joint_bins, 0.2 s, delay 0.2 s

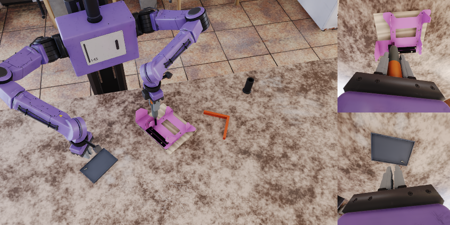R joints 118 44 53 96 84 86 -29, 530 -234 858, -1 -1 -100, 73 -69 0, 10. L joints 119 36 71 105 81 99 130, 467 108 942, 1 0 -100, 99 11 1, 30. Torso joints 656. Base. Camera 1162 -136 1932, -52 24 -82, 41 91 0

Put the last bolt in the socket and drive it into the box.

128 128 128 128 128 128 128 27 128 128 128 128 128 128 128 0 128 128 128 128
